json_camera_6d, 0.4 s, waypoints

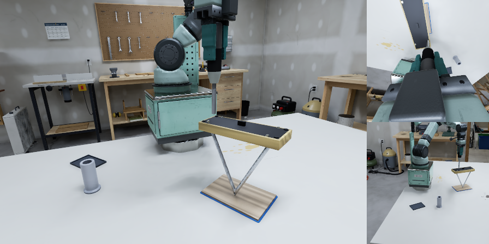R 73 -157 477, 3 95 30, -67 25 -70, 33. Camera 370, -4 -95 -30
{"arm": {"position": [0.073, -0.157, 0.477], "rotation": [0.743, 0.182, -0.644, -0.669, 0.246, -0.702], "gripper": 0.033}}

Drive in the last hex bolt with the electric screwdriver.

{"arm": {"position": [0.068, -0.153, 0.485], "rotation": [0.743, 0.185, -0.643, -0.668, 0.245, -0.702], "gripper": 0.000}}
